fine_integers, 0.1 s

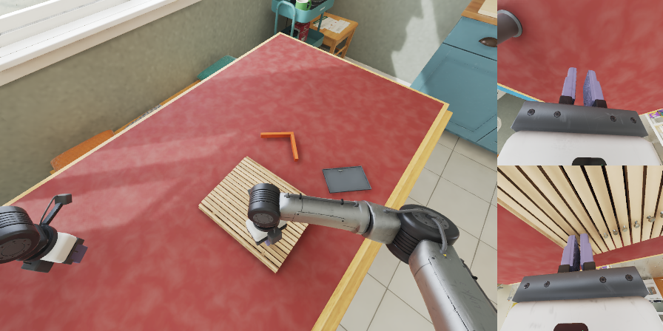R 386 -56 49, -18 -11 -98, 51 -86 0, 6. L 330 420 129, 0 0 -100, -15 -99 0, 16. Base. Head 0 58. Camera 229 0 680, 54 0 -84, 0 -100 0
38595,-5574,4944,29605,8199,-3163,618,33012,42019,12915,-31313,2423,12,1576,0,0,0,-45,10057

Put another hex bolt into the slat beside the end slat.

38596,-5575,4544,29611,8198,-3161,0,33012,42019,12916,-31313,2424,16,1576,14,16,1,-67,10055
